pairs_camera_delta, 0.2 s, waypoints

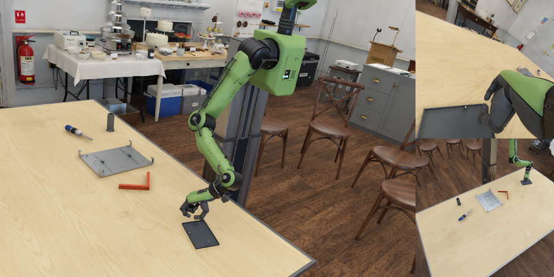R -60 304 1397, -22 91 36, -96 -27 8, 3, tips 17 34 106, 18 60 108, 6 43 74, -10 40 66. Base. Camera 1657, 15 -90 -40

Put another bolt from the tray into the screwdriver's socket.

position x=-1 y=+6 z=+1 rotation rx=+0.0 ry=-0.1 rz=+0.0 grip=+1 thumb thumb_x=+0 thumb_y=+0 thumb_z=+0 index index_x=+0 index_y=+0 index_z=+0 middle middle_x=+0 middle_y=+0 middle_z=+0 ring ring_x=+0 ring_y=+0 ring_z=-1 | base forward=+0 left=+0 turn_left=+0.1
